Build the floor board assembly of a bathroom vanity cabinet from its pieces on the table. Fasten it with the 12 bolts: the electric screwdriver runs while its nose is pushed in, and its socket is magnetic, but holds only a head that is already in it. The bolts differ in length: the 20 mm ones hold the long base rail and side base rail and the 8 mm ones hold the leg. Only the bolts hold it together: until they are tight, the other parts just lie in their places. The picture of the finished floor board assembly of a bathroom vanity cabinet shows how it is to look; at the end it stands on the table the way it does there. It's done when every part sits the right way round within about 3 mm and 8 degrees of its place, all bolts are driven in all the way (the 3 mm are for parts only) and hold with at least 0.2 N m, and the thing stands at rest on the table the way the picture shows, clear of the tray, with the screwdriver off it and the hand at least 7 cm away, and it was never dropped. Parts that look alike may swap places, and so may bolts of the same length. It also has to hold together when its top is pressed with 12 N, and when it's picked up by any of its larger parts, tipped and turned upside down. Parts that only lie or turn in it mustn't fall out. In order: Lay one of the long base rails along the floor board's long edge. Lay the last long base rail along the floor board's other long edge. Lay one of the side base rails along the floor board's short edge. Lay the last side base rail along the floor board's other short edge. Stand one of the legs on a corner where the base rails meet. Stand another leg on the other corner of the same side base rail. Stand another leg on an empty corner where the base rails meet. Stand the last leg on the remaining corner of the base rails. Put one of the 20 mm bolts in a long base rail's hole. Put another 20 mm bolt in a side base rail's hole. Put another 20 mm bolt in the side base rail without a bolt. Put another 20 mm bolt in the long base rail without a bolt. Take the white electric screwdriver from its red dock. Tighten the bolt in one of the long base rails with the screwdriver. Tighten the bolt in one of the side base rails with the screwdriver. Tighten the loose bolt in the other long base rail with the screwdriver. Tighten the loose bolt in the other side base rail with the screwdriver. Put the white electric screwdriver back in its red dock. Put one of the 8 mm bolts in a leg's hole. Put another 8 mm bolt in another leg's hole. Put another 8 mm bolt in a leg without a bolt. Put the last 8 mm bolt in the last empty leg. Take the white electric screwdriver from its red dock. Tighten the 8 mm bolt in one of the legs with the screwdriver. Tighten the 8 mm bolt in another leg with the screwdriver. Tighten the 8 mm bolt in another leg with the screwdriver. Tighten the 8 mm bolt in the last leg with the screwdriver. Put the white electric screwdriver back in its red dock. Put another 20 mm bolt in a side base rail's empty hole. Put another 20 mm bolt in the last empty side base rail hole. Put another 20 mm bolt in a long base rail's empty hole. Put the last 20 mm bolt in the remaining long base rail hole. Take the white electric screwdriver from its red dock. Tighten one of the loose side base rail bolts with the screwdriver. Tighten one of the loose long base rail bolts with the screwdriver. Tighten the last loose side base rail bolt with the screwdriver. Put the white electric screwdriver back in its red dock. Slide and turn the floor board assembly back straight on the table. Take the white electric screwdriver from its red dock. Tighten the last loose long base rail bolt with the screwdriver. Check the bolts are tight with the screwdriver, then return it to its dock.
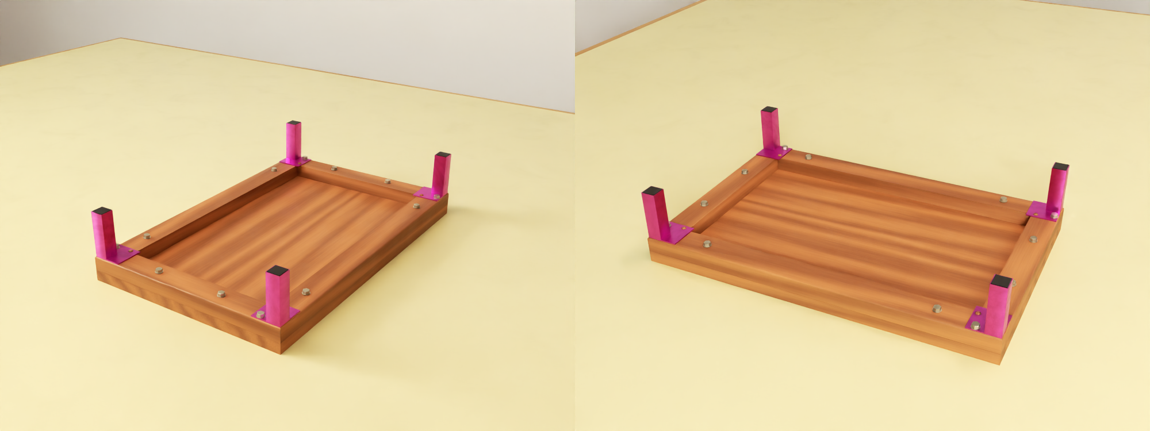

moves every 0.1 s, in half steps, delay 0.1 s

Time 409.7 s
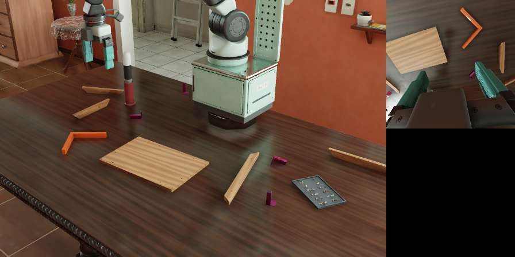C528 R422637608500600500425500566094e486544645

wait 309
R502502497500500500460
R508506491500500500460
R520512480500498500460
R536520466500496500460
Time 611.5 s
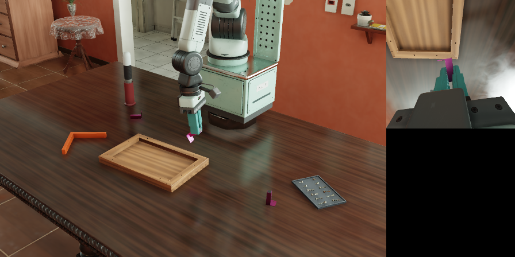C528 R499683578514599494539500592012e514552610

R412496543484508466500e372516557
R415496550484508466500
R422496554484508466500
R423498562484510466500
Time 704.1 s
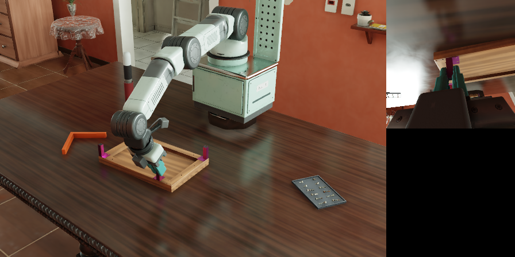C528 R473698542529587541419499558012e489621588

R500502500
hold
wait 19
R503500499
R506502499
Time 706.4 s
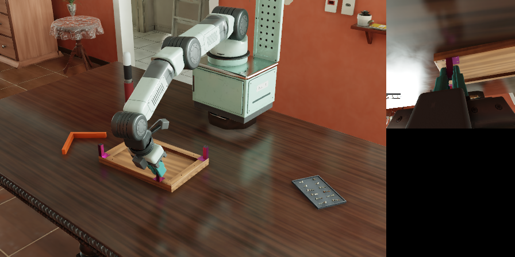C528 R473699542529587541419499559012e489621588

R512502500
R517502499498500499500
R521500497
R523502498
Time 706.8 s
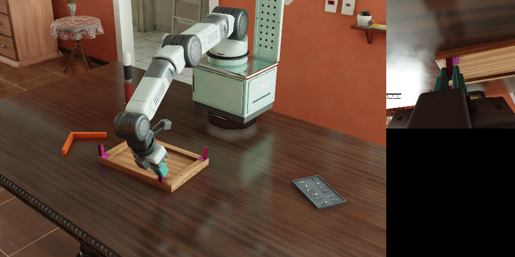C528 R476699542529587540419500559012e490619588

R523502498499500502500
R523502498
R520502499
R513502499
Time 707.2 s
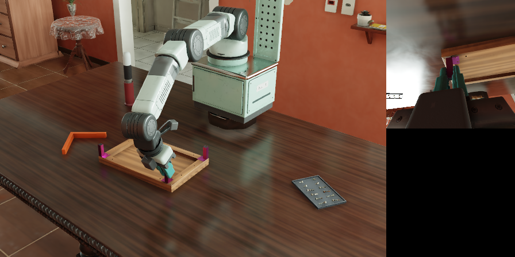C528 R480699542528587540419500558012e492615587

R506502499
R502504501
R502506501
R500506500
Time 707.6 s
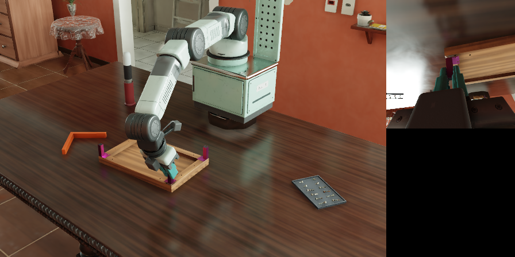C528 R482700542528587540419500559012e492614587

R500506500
R500504500
R500504500
hold
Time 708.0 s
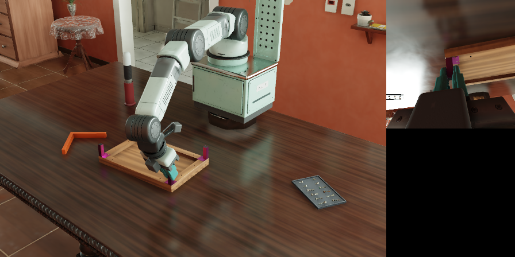C528 R482701542529587540419500559012e492615587

hold
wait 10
R500500500500500500514
R498500499500500500510
R498498499
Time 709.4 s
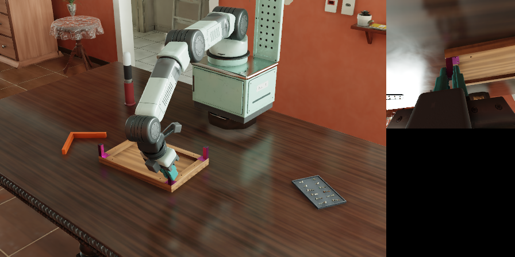C528 R482701542529587540419500559012e492615587

hold
hold
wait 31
R500496500
R501490498
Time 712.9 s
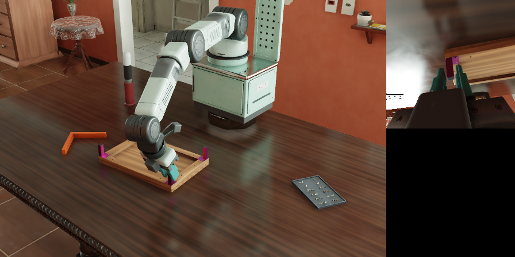C528 R482701542529587540419500559022e492615587

R502478497
R505468496497500501500
R517456497496502502500
R531448496496506502500
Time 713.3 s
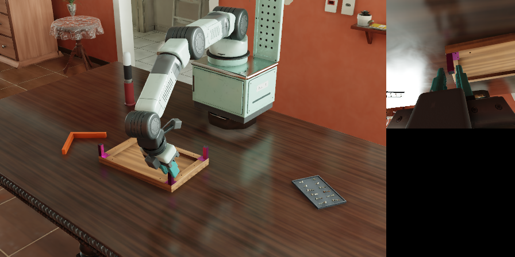C528 R483697541528587539419500559022e493612587

R551442495495508504500
R565440495494510506500
R578438494493512507500
R581440493493514507500e536414519
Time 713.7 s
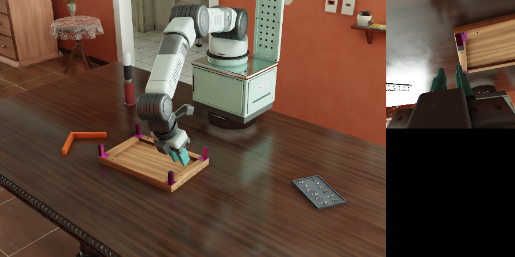C528 R492686540528590534422500563022e497595589

R582450496493514507500
R583460497491514506488
R589474499491514506500
R595484500492514509500
